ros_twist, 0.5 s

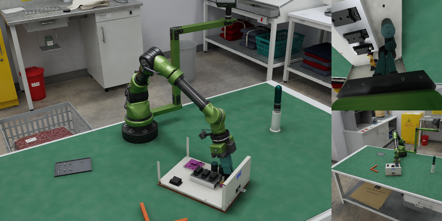R 503 135 62, 24 12 -96, -44 90 0, 5. Camera 1417 -569 905, -79 40 -46, 47 88 -4

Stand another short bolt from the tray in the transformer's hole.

twist: {linear: {x: 0.000, y: 0.001, z: -0.010}, angular: {x: 0.00, y: 0.00, z: 0.00}}
gripper: {position: 0.006}
